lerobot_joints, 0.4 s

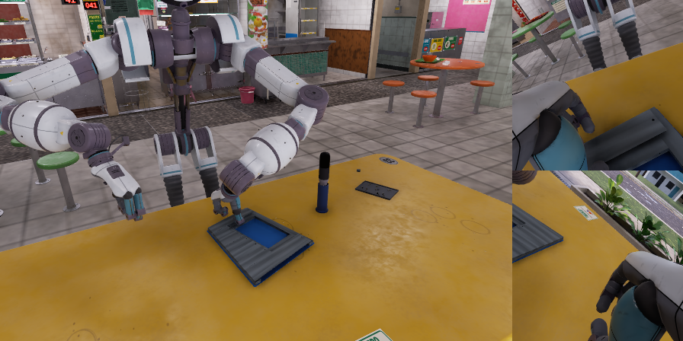R joints 52 74 -51 120 54 -51 29, 602 -333 930, 0 0 -100, 94 34 0, 2, tips 24 42 133, 27 75 135, 9 54 93. L joints 82 22 -95 86 103 -85 -97, 519 -11 782, -2 12 -99, 94 33 2, 28, tips 24 -25 133, 24 -92 135, 9 -54 92. Torso joints 519. Base. Camera 1529 -368 1458, -83 38 -42, 43 90 -3
{"right_j1.pos": 52.2, "right_j2.pos": 73.6, "right_j3.pos": -51.0, "right_j4.pos": 119.8, "right_j5.pos": 53.8, "right_j6.pos": -50.5, "right_j7.pos": 29.1, "right_grip.pos": 2, "right_thumb_x.pos": 24.5, "right_thumb_y.pos": 41.9, "right_thumb_z.pos": 132.9, "right_index_x.pos": 26.7, "right_index_y.pos": 75.0, "right_index_z.pos": 135.2, "right_middle_x.pos": 8.7, "right_middle_y.pos": 53.8, "right_middle_z.pos": 93.2, "left_j1.pos": 82.1, "left_j2.pos": 22.3, "left_j3.pos": -95.0, "left_j4.pos": 86.4, "left_j5.pos": 102.8, "left_j6.pos": -84.5, "left_j7.pos": -96.8, "left_grip.pos": 23, "left_thumb_x.pos": 24.5, "left_thumb_y.pos": -24.7, "left_thumb_z.pos": 132.9, "left_index_x.pos": 24.5, "left_index_y.pos": -92.0, "left_index_z.pos": 134.9, "left_middle_x.pos": 8.8, "left_middle_y.pos": -54.0, "left_middle_z.pos": 92.3, "t1.pos": 518.7, "forward.pos": 0.0, "left.pos": 0.0, "turn_left.pos": 0.0}

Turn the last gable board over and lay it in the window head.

{"right_j1.pos": 52.2, "right_j2.pos": 73.5, "right_j3.pos": -51.0, "right_j4.pos": 119.8, "right_j5.pos": 53.8, "right_j6.pos": -50.5, "right_j7.pos": 29.0, "right_grip.pos": 2, "right_thumb_x.pos": 24.5, "right_thumb_y.pos": 42.7, "right_thumb_z.pos": 132.9, "right_index_x.pos": 26.3, "right_index_y.pos": 74.1, "right_index_z.pos": 135.2, "right_middle_x.pos": 8.7, "right_middle_y.pos": 53.9, "right_middle_z.pos": 93.3, "left_j1.pos": 81.8, "left_j2.pos": 22.4, "left_j3.pos": -94.5, "left_j4.pos": 85.2, "left_j5.pos": 104.2, "left_j6.pos": -85.5, "left_j7.pos": -97.8, "left_grip.pos": 16, "left_thumb_x.pos": 24.5, "left_thumb_y.pos": -33.1, "left_thumb_z.pos": 132.0, "left_index_x.pos": 25.2, "left_index_y.pos": -83.8, "left_index_z.pos": 133.9, "left_middle_x.pos": 8.8, "left_middle_y.pos": -54.0, "left_middle_z.pos": 90.3, "t1.pos": 518.8, "forward.pos": 0.0, "left.pos": 0.0, "turn_left.pos": 0.0}
